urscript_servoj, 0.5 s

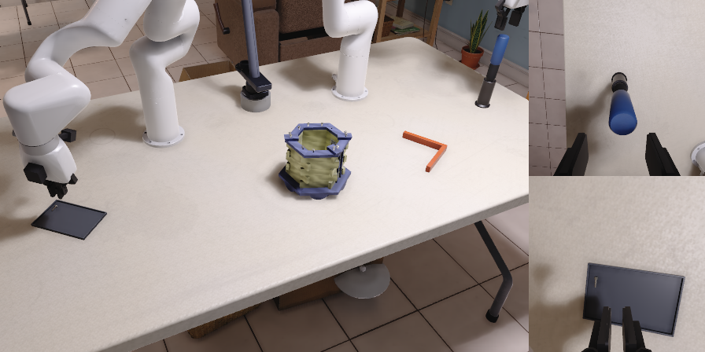R joints 32 28 -80 132 22 55 153, 317 -641 860, -23 0 -97, 59 80 -14, 11. L joints -5 -11 -48 115 -8 72 -44, 305 697 1045, 0 0 -100, 10 -99 0, 56. Camera 1307 -566 1572, -72 33 -62, 42 91 0
servoj([0.5525, 0.4895, -1.3984, 2.2979, 0.3773, 0.9552, 2.6732]) # right
rq_move(223) # right
servoj([-0.0864, -0.1917, -0.8307, 2.0148, -0.1464, 1.2545, -0.7602]) # left
rq_move(96) # left

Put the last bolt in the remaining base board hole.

servoj([0.4113, 0.5289, -1.3292, 2.3368, 0.4380, 0.8780, 2.6545]) # right
